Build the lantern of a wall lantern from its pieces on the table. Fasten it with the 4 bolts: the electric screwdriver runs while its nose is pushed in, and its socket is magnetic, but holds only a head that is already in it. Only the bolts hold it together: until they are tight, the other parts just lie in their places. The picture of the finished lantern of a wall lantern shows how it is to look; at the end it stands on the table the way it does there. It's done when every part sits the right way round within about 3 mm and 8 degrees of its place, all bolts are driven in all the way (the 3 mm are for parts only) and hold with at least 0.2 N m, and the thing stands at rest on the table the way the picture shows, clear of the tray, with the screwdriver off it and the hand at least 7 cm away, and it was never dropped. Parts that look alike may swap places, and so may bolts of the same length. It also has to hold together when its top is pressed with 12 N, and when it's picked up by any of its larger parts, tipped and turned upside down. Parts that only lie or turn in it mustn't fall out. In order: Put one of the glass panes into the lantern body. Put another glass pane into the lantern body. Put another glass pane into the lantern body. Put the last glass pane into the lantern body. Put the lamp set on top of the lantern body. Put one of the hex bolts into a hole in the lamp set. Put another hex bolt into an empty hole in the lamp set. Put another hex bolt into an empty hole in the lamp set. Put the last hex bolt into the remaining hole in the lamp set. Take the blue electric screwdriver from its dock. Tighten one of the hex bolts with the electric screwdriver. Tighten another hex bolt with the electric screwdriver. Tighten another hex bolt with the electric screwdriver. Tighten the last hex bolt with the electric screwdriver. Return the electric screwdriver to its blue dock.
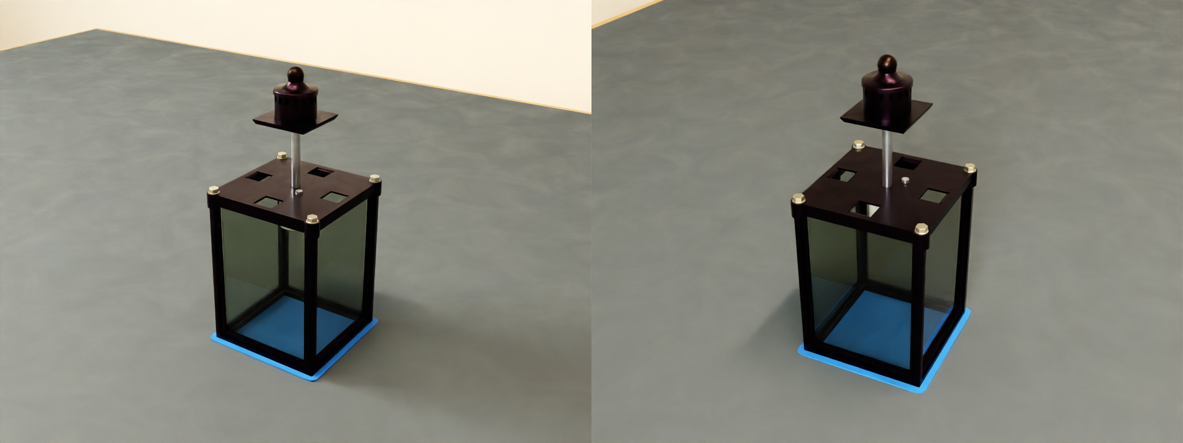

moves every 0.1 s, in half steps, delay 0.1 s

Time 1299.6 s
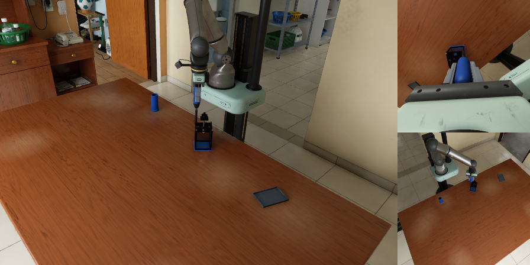C532 R510654570498600499497501600031e502554649

hold
hold
hold
hold
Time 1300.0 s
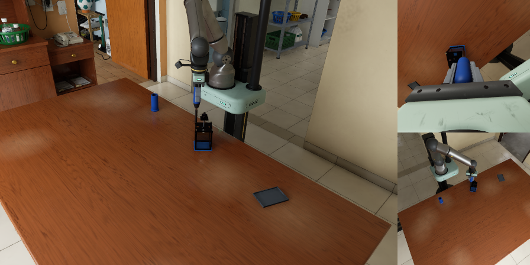C532 R510654570498600499497501600031e502554649

hold
hold
hold
hold
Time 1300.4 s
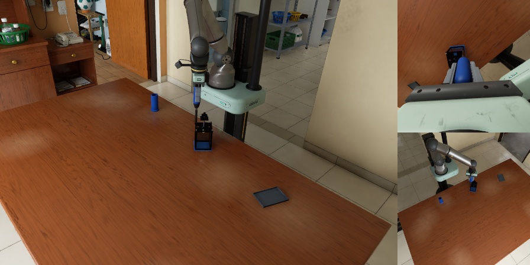C532 R510654570498600499497501600031e502554649

hold
hold
hold
hold
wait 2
